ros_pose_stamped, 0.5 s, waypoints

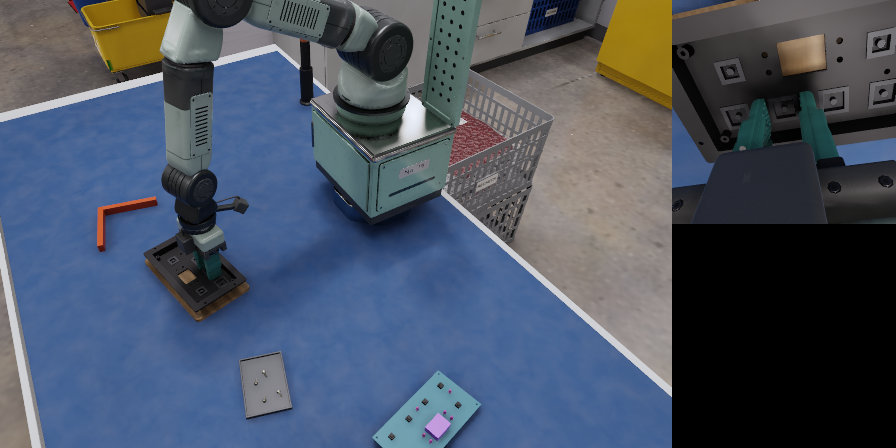R 430 33 787, 2 0 -100, 21 -98 0, 29. Camera 574 795 1602, -37 -62 -69, -86 51 0
pose: {position: {x: 0.4302, y: 0.0332, z: 0.7868}, orientation: {x: -0.995, y: -0.104, z: -0.008, w: 0.001}}
gripper: {position: 0.0286}

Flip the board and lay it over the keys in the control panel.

pose: {position: {x: 0.4296, y: 0.0324, z: 0.8053}, orientation: {x: -0.995, y: -0.104, z: -0.008, w: 0.001}}
